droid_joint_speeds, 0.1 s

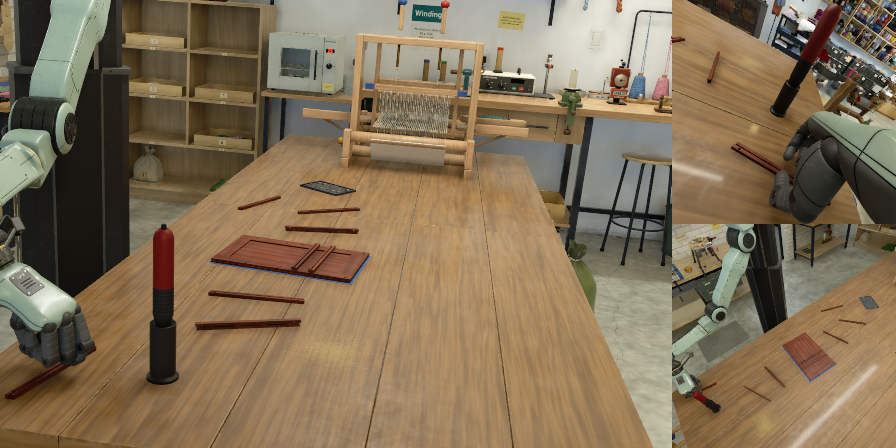R joints 33 40 45 38 -80 -73, 670 -225 15, -9 11 -99, 80 61 0, 9, tips 23 36 129, 23 76 131, 8 52 90, -13 48 80. Torso joints 643. Base. Camera 1776 -464 566, -81 52 -28, 53 85 7

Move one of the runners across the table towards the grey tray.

[0.01, 0.04, -0.23, 0.04, 0.18, -0.16, 0.92, 0.000, 0.000, 0.000, 0.000, 0.000, 0.000, 0.000, 0.000, 0.000, 0.000, 0.000, 0.000, -0.001, 0.000, 0.000, 0.00]
